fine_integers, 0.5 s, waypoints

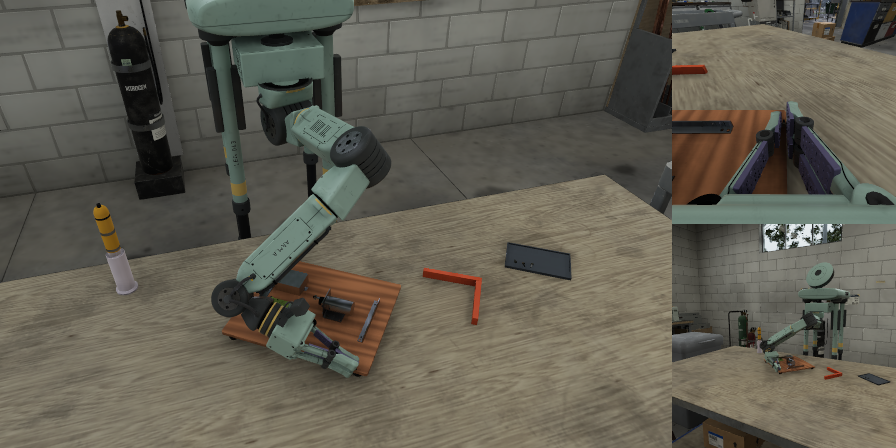R 822 -28 37, 55 74 -38, 80 -60 -1, 6. Base. Camera 1392 -207 779, -78 22 -58, 28 96 -1
82208,-2803,3691,-20171,-10075,-13536,586,0,0,0

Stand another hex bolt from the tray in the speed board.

80969,-3554,8370,-22066,-10981,-11497,49,0,0,0
